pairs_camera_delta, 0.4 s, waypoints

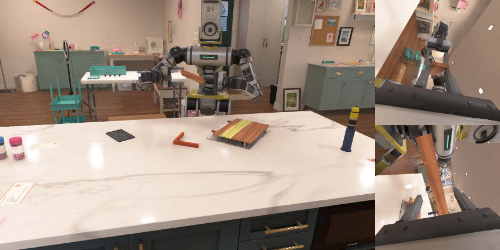R -33 -286 1576, 93 -12 36, 1 -94 -34, 76. L 87 -242 1468, -87 -19 45, 3 -94 -34, 34. Base. Camera 559, 2 -94 -34

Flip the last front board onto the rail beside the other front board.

R: position x=+8 y=-2 z=+6 grip=-27 | L: position x=+0 y=+1 z=+0 rotation rx=+0.0 ry=+0.0 rz=-0.3 grip=-10 | base forward=+0 left=+0 turn_left=+0.0
